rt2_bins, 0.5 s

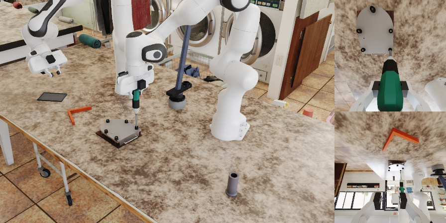R 480 -439 229, 0 71 -70, -100 0 0, 30. L 369 41 230, 0 -2 -100, -100 7 0, 33. Camera 1308 1005 924, -67 -55 -51, -64 77 2

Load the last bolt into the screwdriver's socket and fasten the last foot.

0 128 128 128 128 128 128 161 127 128 125 128 128 128 255
